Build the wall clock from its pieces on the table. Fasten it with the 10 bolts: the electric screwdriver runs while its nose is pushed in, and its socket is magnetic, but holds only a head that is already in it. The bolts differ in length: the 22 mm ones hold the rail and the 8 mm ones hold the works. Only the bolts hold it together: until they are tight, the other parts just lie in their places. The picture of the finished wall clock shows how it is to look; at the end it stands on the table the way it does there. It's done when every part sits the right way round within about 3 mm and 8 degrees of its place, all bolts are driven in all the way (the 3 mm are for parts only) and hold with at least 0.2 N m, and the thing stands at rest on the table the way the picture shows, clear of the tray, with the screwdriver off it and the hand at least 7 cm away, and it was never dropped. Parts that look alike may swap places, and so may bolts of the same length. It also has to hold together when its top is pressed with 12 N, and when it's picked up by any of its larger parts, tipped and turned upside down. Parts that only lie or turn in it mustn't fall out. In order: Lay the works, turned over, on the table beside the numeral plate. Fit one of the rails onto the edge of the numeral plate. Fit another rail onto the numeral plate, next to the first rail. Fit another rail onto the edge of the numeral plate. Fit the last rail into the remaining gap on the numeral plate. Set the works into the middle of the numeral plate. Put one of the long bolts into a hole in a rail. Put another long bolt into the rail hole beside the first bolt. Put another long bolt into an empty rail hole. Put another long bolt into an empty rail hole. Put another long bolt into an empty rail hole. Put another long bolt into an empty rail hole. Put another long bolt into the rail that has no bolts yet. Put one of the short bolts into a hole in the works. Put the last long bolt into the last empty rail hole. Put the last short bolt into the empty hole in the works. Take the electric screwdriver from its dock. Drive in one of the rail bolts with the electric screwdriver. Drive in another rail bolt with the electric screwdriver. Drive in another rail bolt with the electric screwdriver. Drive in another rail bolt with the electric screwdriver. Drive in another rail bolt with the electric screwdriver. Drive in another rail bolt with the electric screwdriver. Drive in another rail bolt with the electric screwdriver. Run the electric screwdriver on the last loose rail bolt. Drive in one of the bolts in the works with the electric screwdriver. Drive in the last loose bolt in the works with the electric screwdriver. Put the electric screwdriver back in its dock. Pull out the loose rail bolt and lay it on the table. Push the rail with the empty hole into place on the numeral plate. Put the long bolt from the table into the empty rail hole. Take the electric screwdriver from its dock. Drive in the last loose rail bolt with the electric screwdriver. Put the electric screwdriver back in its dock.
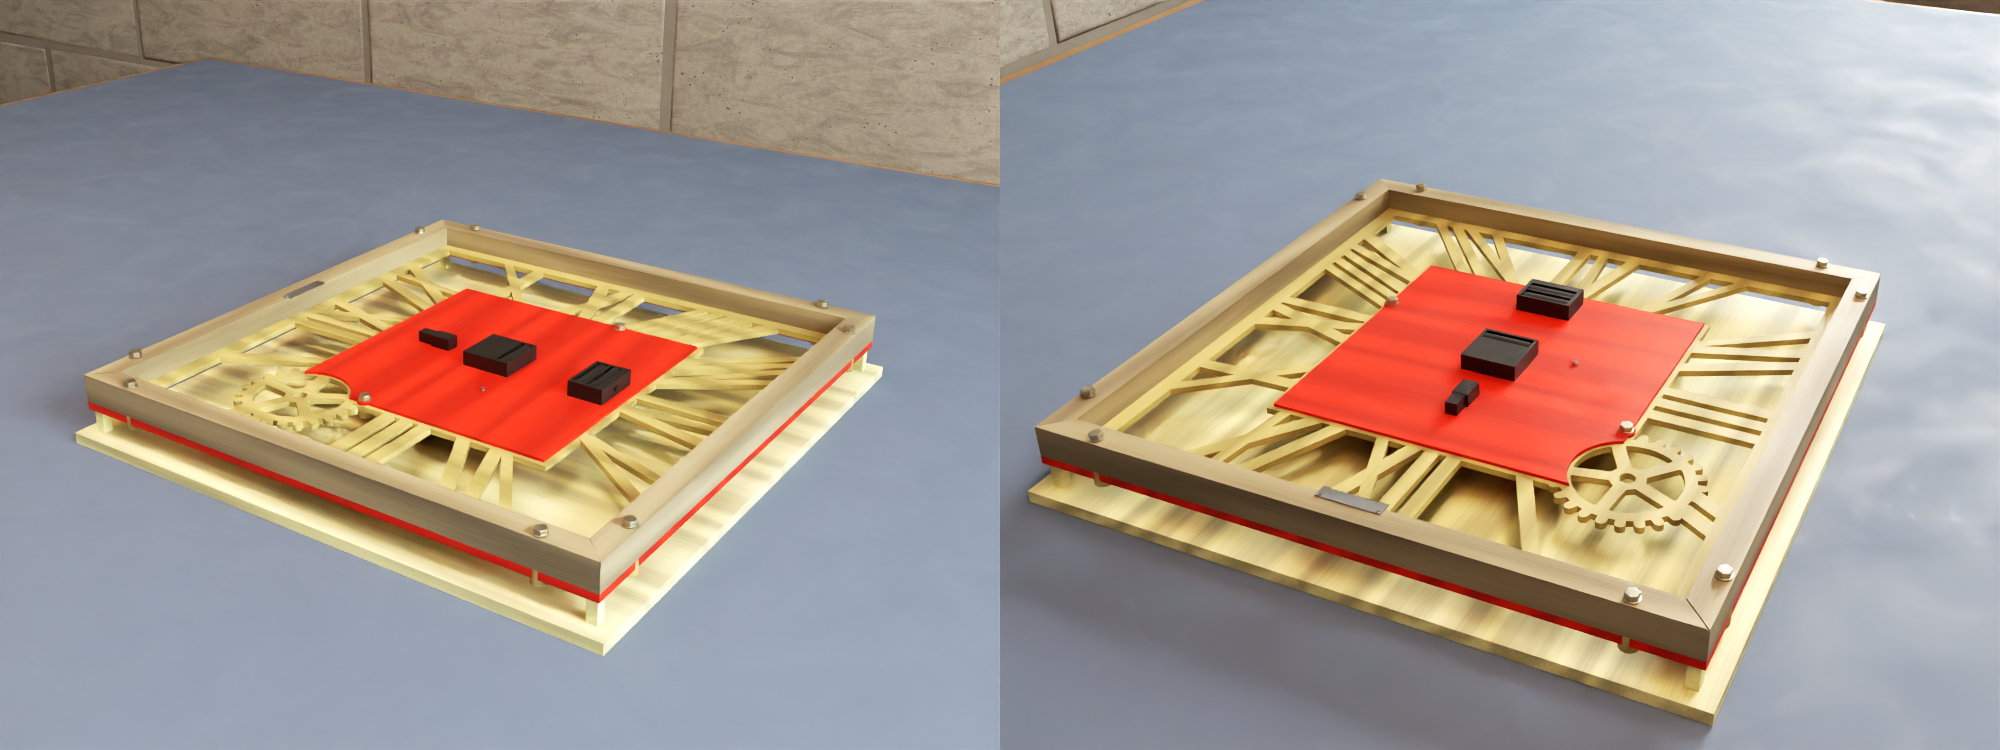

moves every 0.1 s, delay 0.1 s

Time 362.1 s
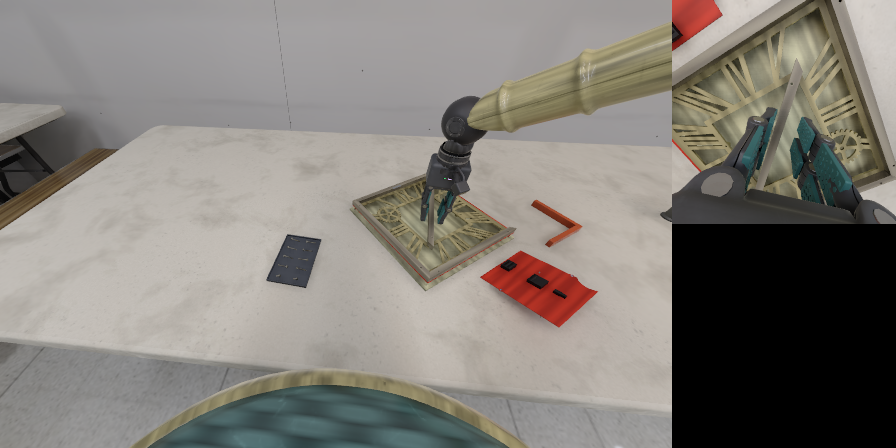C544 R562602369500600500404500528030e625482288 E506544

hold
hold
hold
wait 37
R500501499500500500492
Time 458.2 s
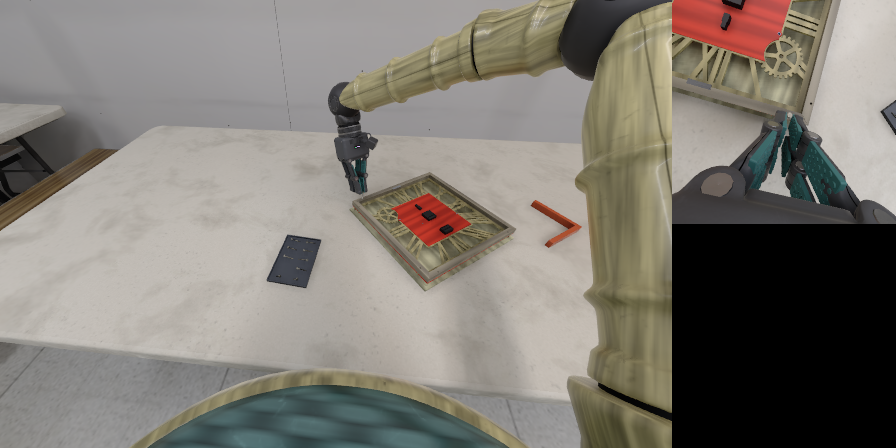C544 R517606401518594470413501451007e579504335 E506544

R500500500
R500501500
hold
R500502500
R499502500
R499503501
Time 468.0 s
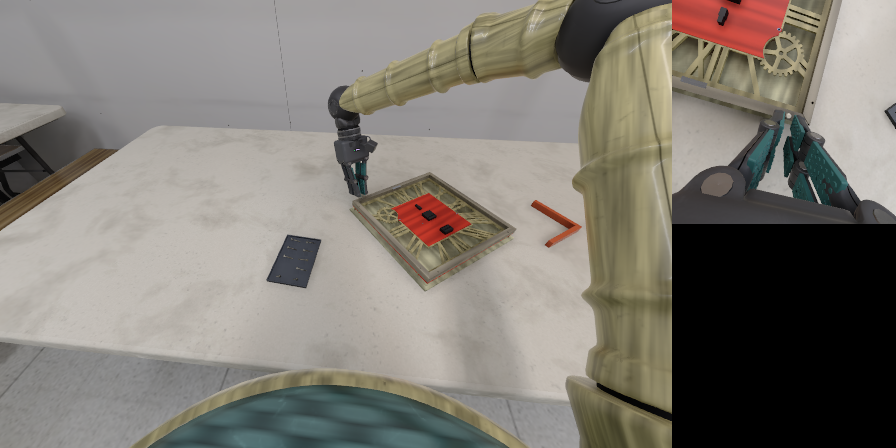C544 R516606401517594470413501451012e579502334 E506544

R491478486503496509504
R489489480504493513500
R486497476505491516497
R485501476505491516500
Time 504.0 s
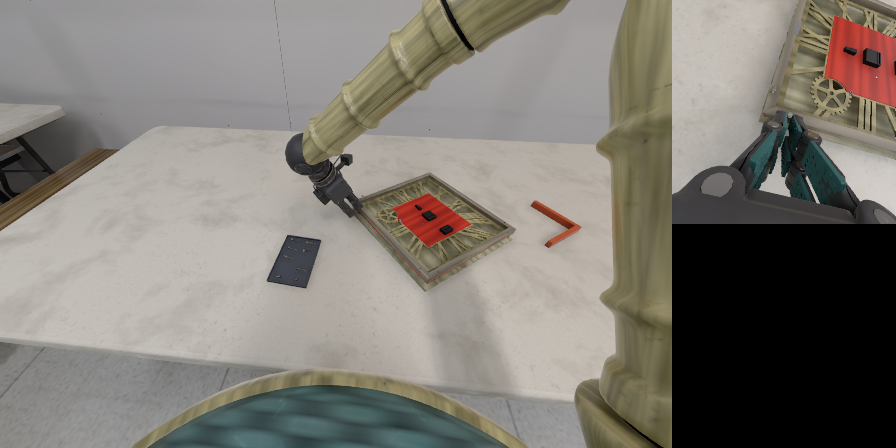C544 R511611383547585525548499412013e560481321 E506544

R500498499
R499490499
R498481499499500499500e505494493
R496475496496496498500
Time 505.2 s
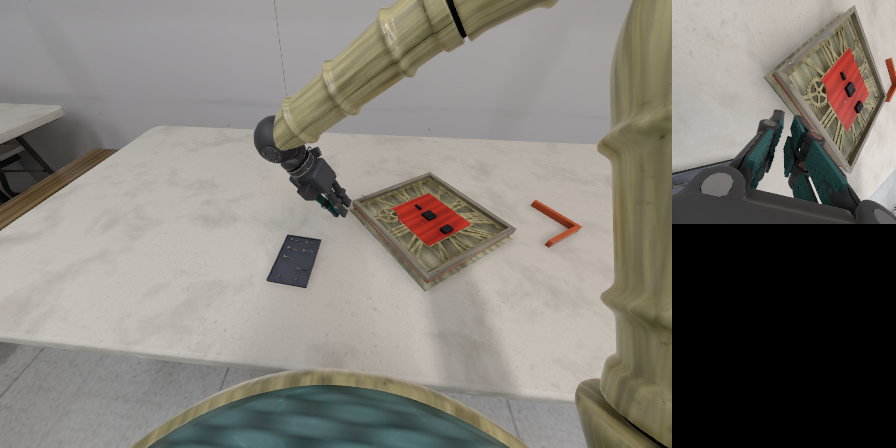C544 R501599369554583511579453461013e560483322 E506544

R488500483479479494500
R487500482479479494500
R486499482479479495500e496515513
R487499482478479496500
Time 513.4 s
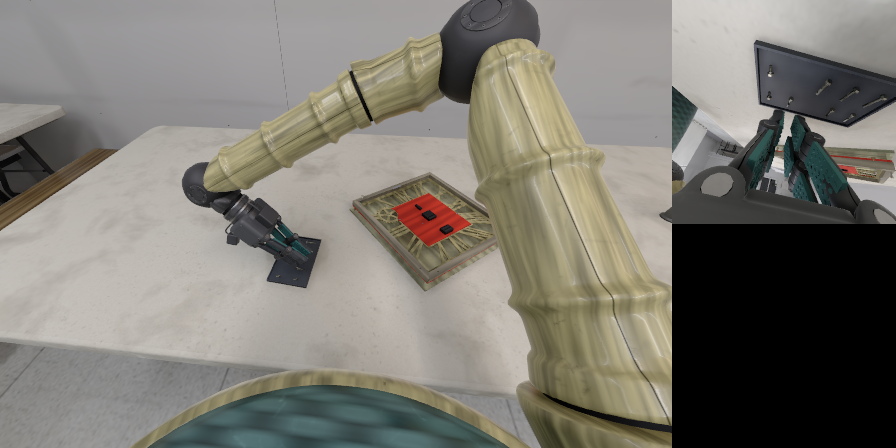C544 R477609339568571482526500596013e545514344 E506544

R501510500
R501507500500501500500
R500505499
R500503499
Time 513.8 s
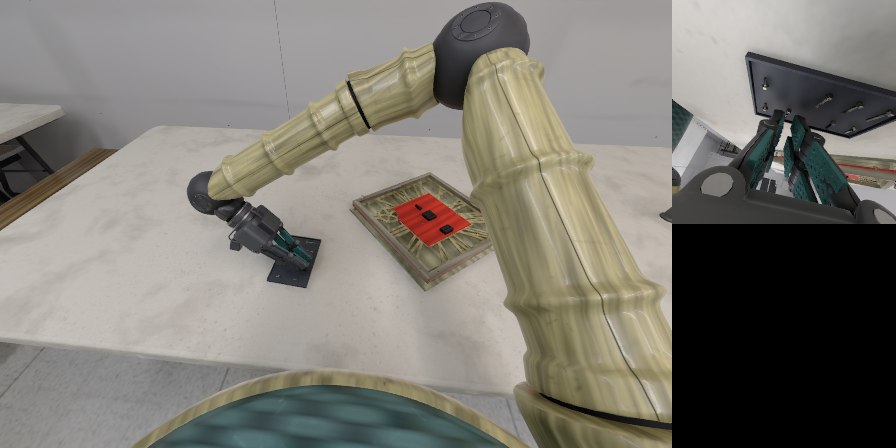C544 R477613339568571481527500596013e544516344 E506544

hold
R500500500
hold
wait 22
R500500500500500500488
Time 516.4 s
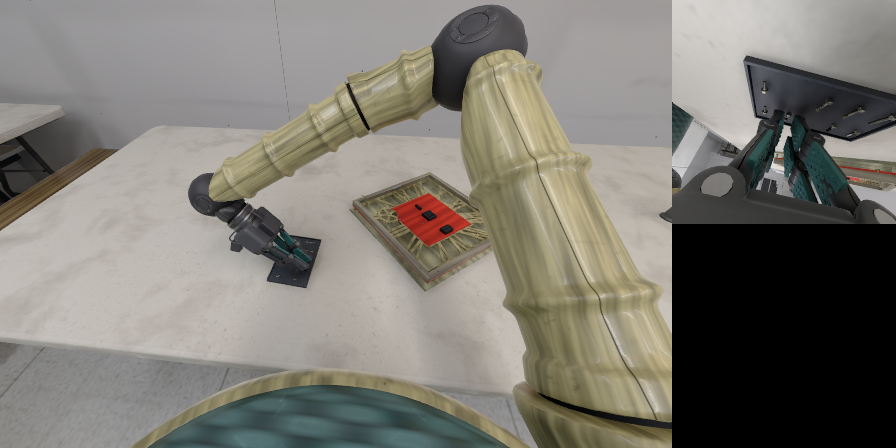C544 R477614339568571481527500596013e544516345 E506544

hold
hold
hold
hold
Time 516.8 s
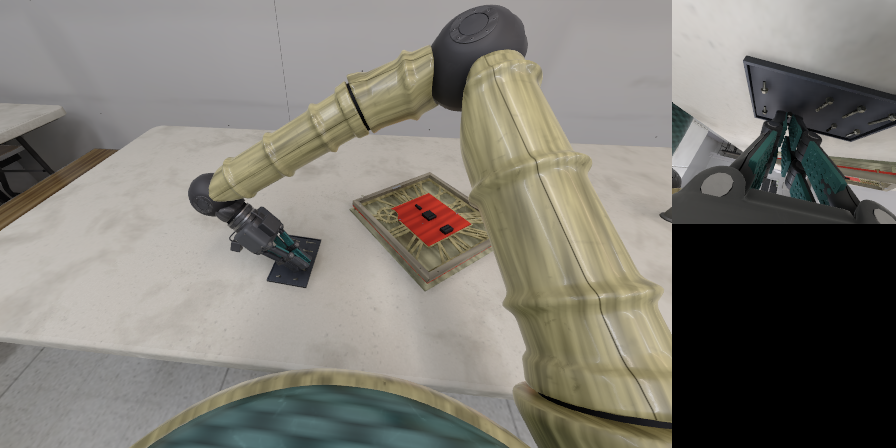C544 R477614339568571481527500596006e544516345 E506544

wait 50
R499493500e502499500
R499482500
R503473503502502500500
R508467506505506499500
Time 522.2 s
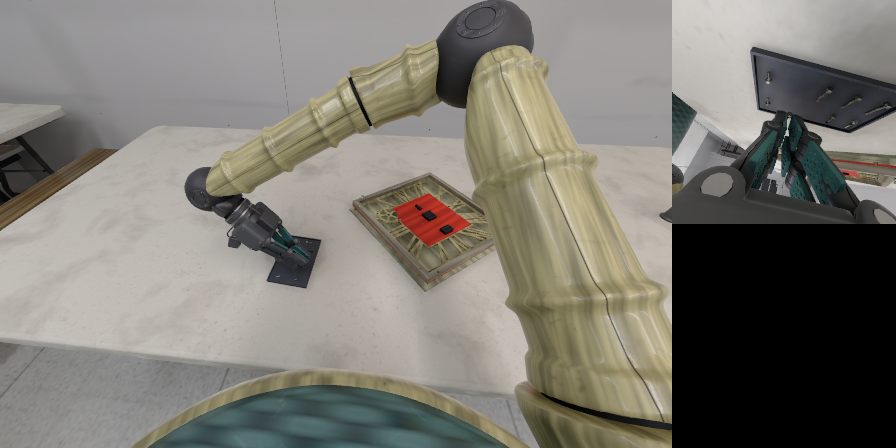C544 R478607339568571481528499596006e546512343 E506544

R513473509508511498500
R515485513510513498500
R515496517511515498500e513490494
R514500517511515498500
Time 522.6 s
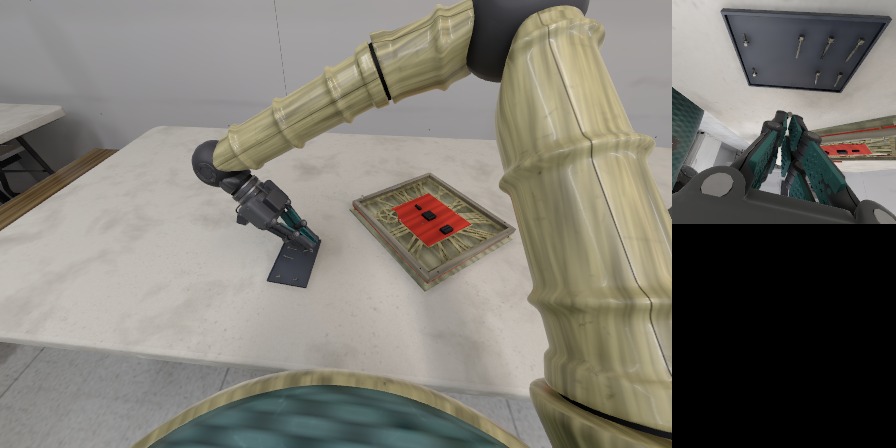C544 R484600345566572478545485588006e552504339 E506544

R515499518511515498500
R515497518511515498500
R515497518511515498500
R515498517511515497500
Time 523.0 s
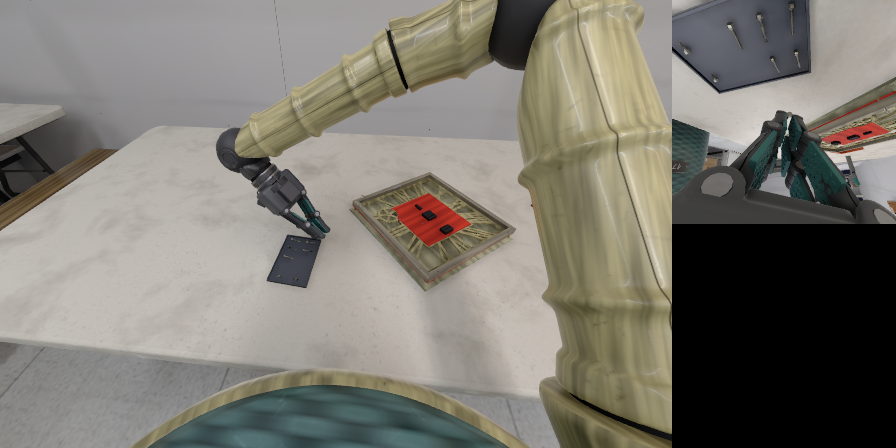C544 R490599352563574475563470572006e556500336 E506544

R515498517511516497500
R514498518511515497500
R514498519511515497500e508495496
R515498518510515497500
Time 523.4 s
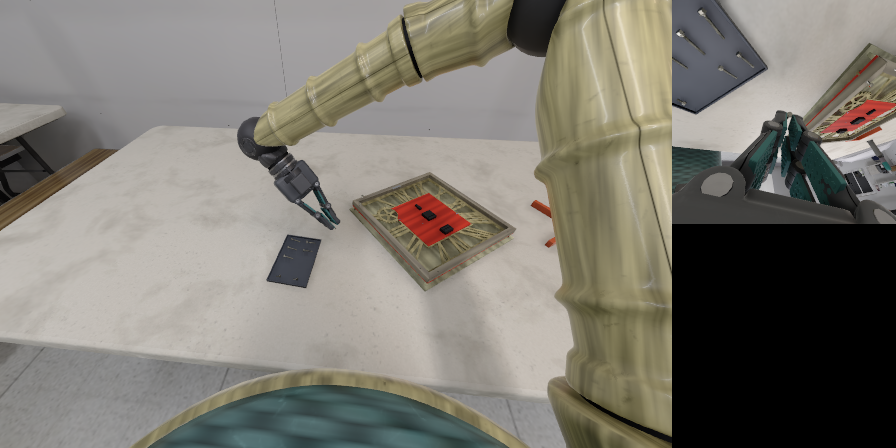C544 R497598360560575472576457549006e559497334 E506544

R515498517510516497500
R515498517510516497500
R515498516510516496500
R516499516510516496500
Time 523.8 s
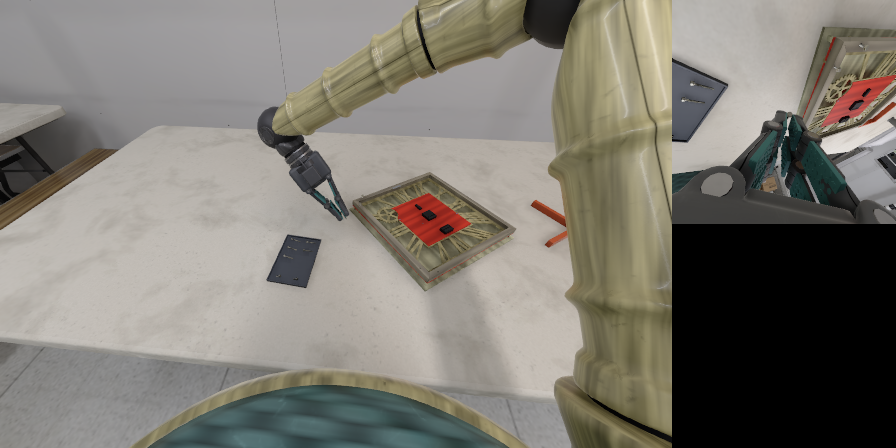C544 R504597367557576469582447523006e561495332 E506544

R516499516510515496500
R516499517509515496500
R516498517509516496500
R517498517509516495500
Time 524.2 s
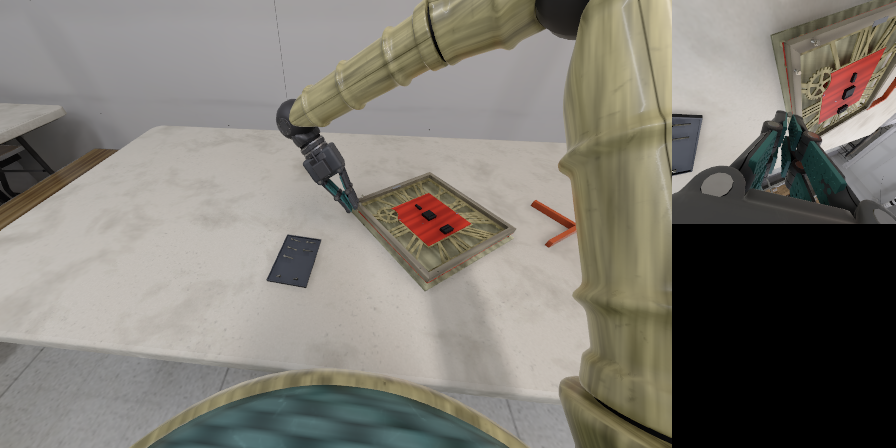C544 R511597374554577466581441495006e562493330 E506544

R516497517509516495500
R515497517509516495500e503499499
R515497518509516495500
R515498516509516495500
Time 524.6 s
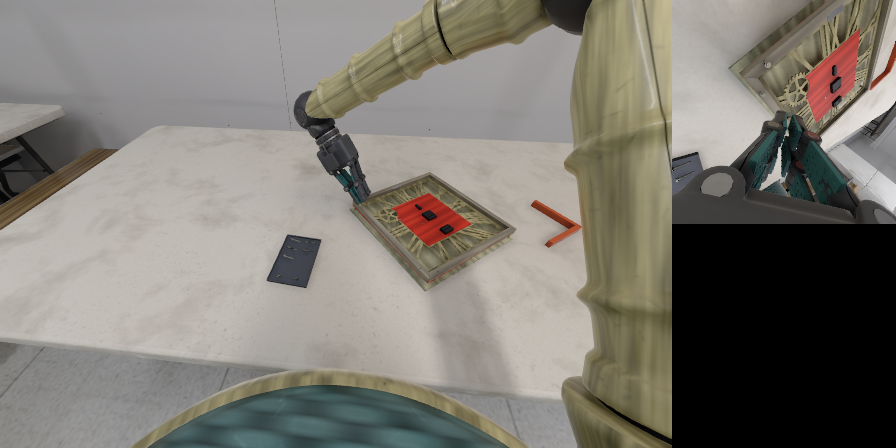C544 R518596382551578463571438468006e563492329 E506544

R515497516509516495500
R516498516508516495500
R517499518508516495500
R516499518508516494500
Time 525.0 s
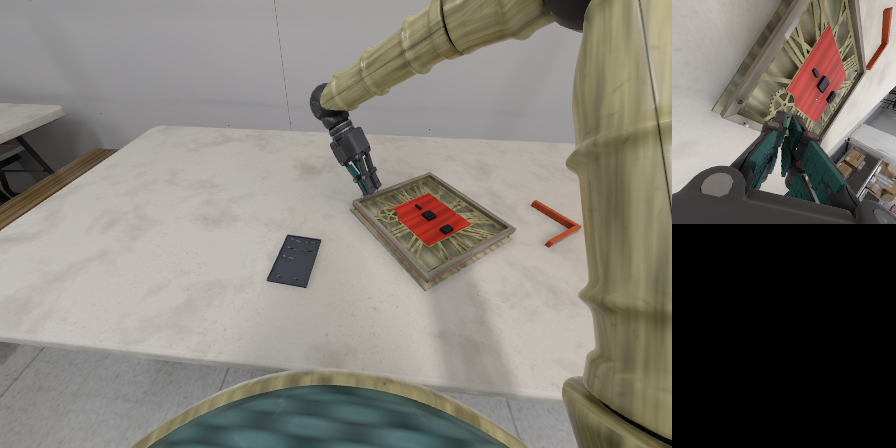C544 R525595389547578460556438445006e563492329 E506544

R515497518508516494500
R515497518507516494500
R515497518507516494500
R515497518507516493500
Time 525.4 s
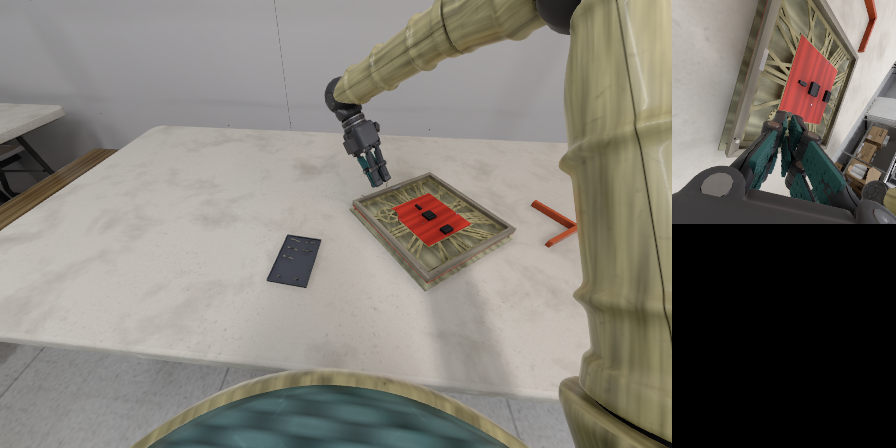C544 R532594397544579457534441427006e561493330 E506544

R514498517508516493500
R515499517507516493500
R516499517507516493500
R516499516507517493500e501507506
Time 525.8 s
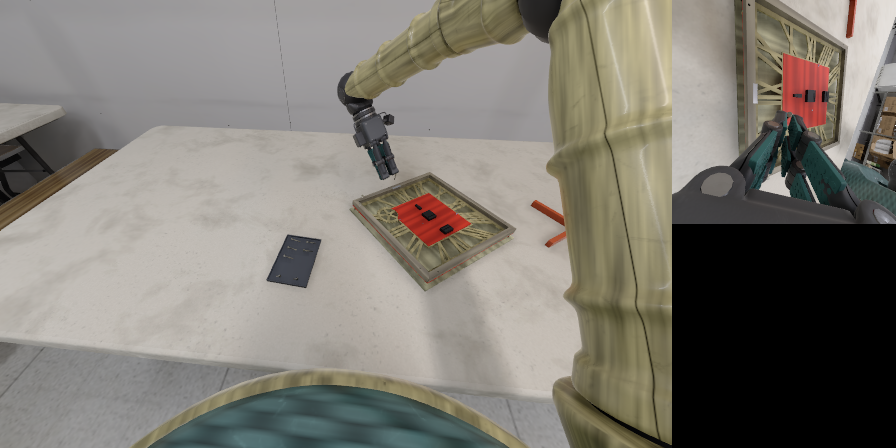C544 R539593404542579454508447416006e559495332 E506544

R516499516507517493500
R515500517506516493500
R514499517506516493500
R515497517506516492500
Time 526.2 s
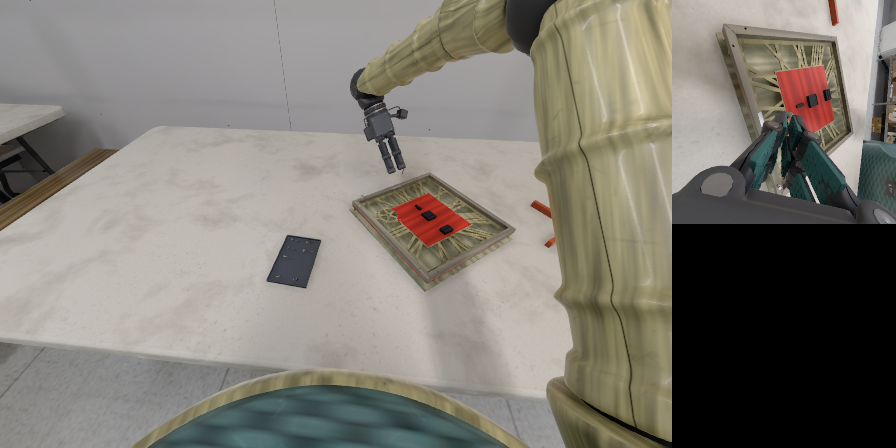C544 R545593412538579451481455413006e559499335 E506544

R516497517506516493500
R516498516506516492500
R515499516505516492500
R515499516505516492500
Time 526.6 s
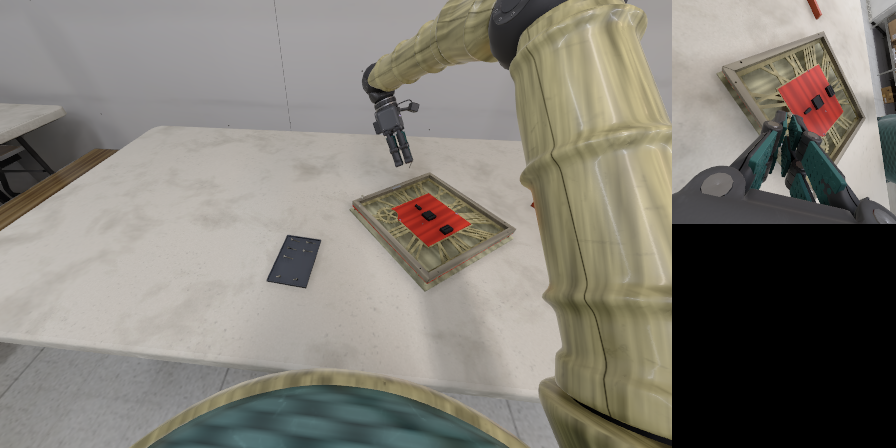C544 R552592419535579449455466417006e557504339 E506544

R516500518505516492500
R516499518505516491500
R515499518505516491500
R515498518505516491500
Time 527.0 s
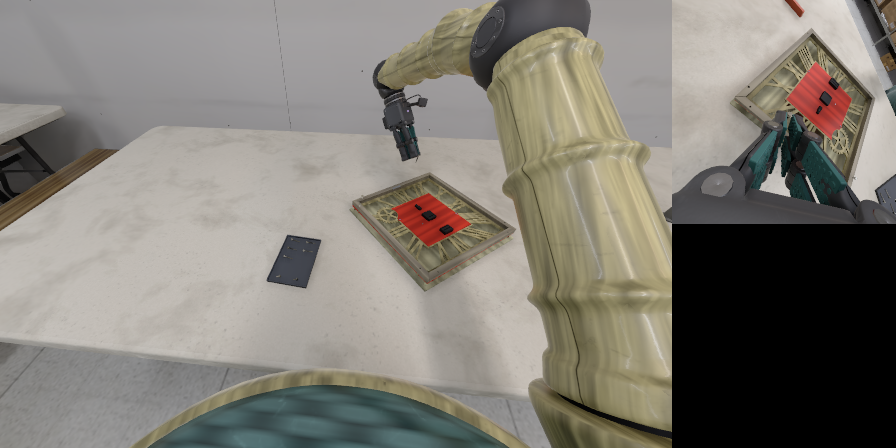C544 R559592427531578446432479429006e556513343 E506544

R516498517505516491500
R515500516504516491500
R514502515503515492500
R512506513503513493500
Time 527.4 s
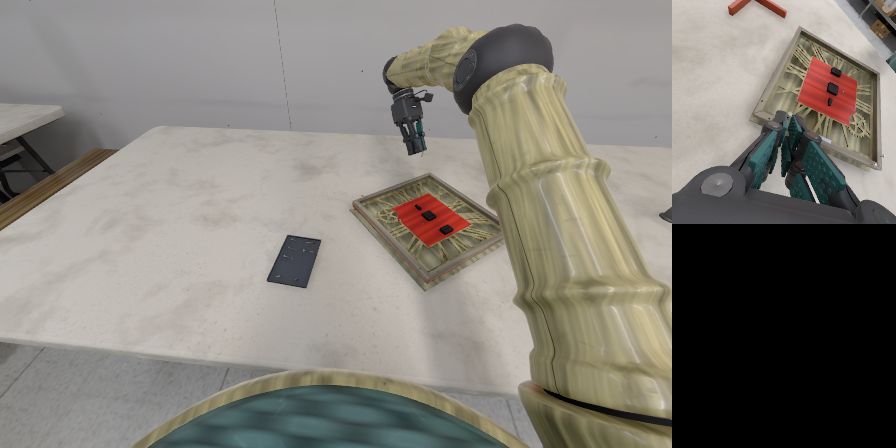C544 R566592434528578444416492447006e556524348 E506544

R508508508502509495500
R503508503
R500512500
R499520498
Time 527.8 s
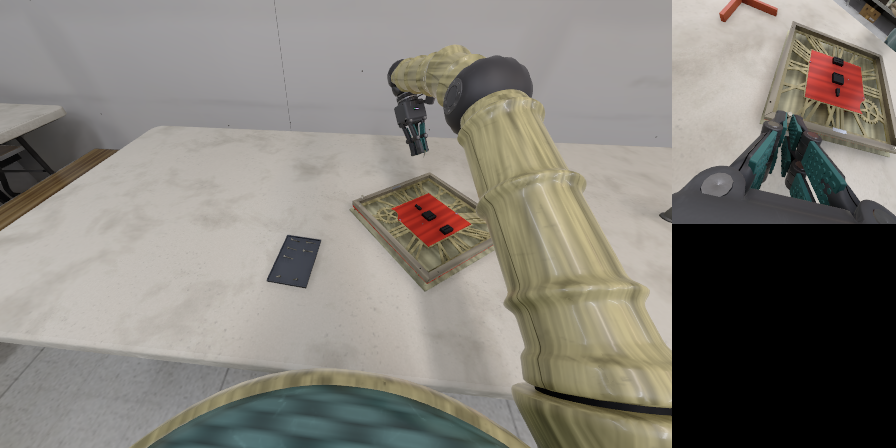C544 R568596436527577443411497454006e557530351 E506544

R500524499
R500523500
R500515501
R500506500
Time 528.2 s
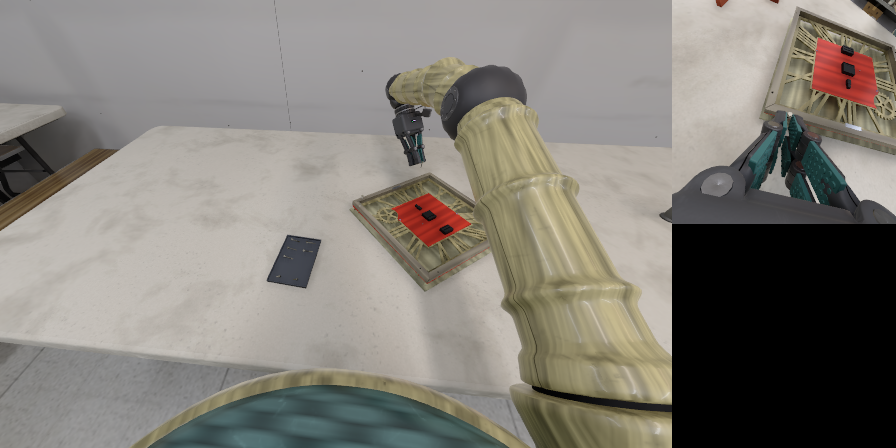C544 R568605436527577442411497454006e557533352 E506544

hold
hold
hold
hold
hold
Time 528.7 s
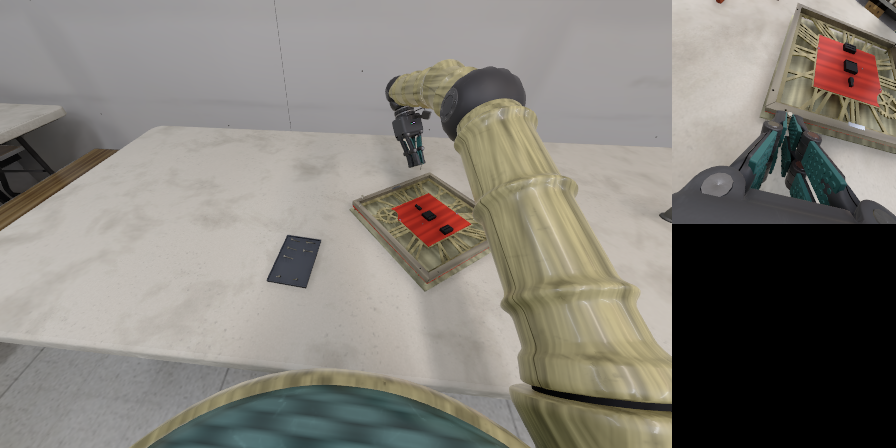C544 R568605436527577443411497454006e557533352 E506544

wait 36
R500500499
R502501497
R504501494
R505501492
R505500492
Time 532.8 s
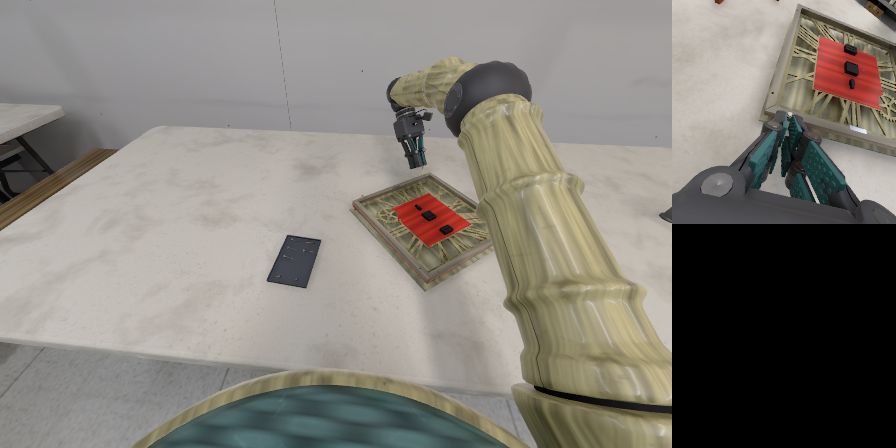C544 R570606434527577443411497454006e558530350 E506544

R504501494
R502503497
hold
hold
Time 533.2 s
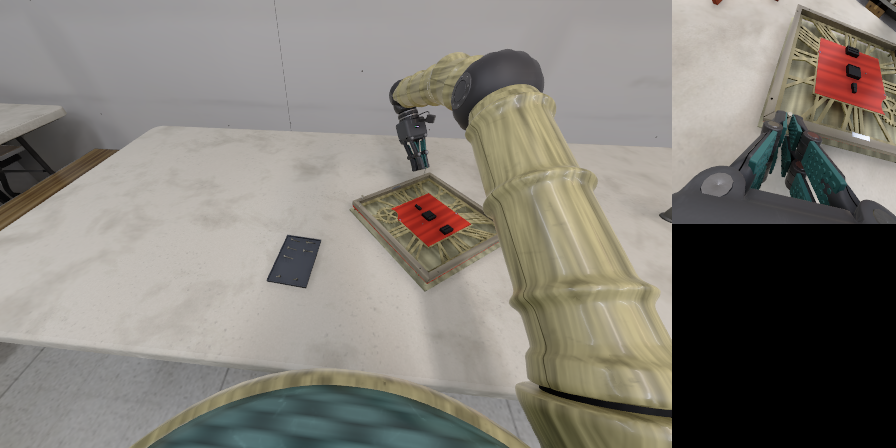C544 R571607432527577443411497454006e559528350 E506544

hold
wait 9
R500500500
R500501500
R500502499
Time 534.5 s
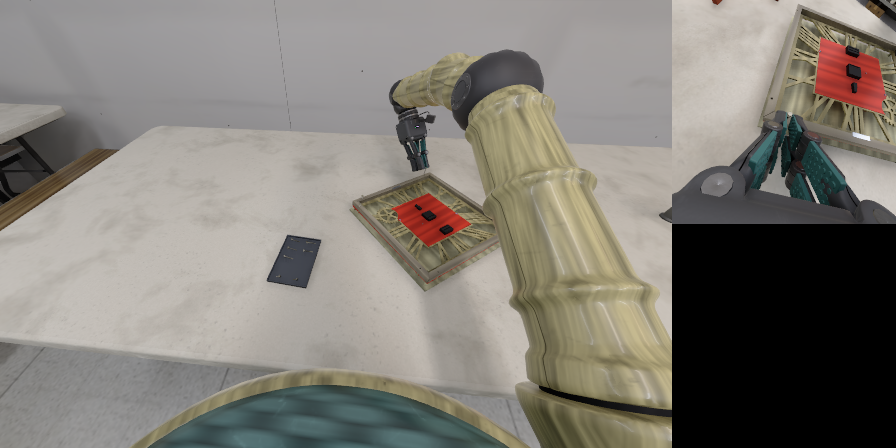C544 R571607432527577443411497454006e559528350 E506544

R500502499
hold
R500501500
hold
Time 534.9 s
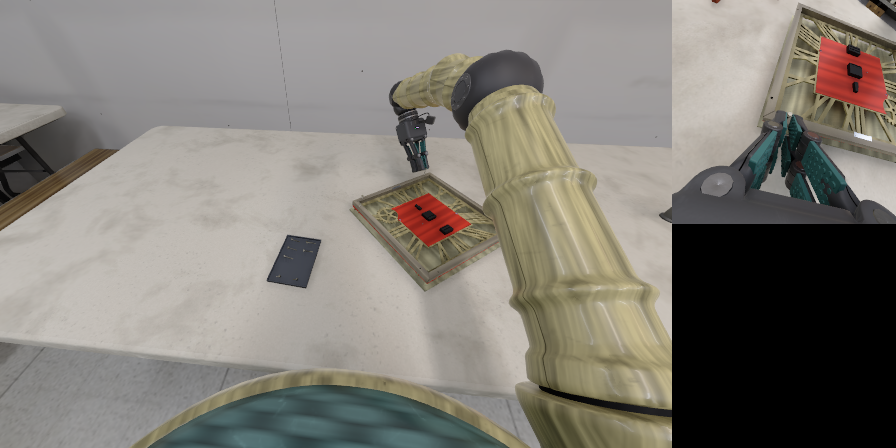C544 R571608432527577443411497454006e559528350 E506544

hold
hold
R500501500
hold
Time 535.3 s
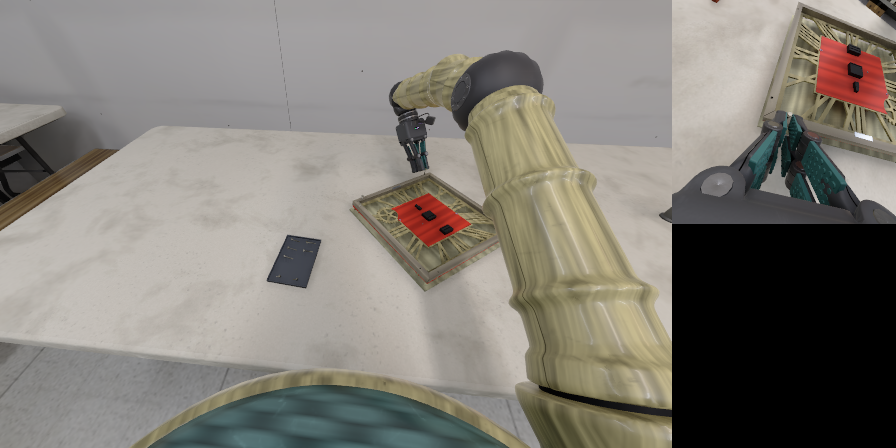C544 R571608432527577443411497454006e559528350 E506544

R499502500
hold
R500501500
hold
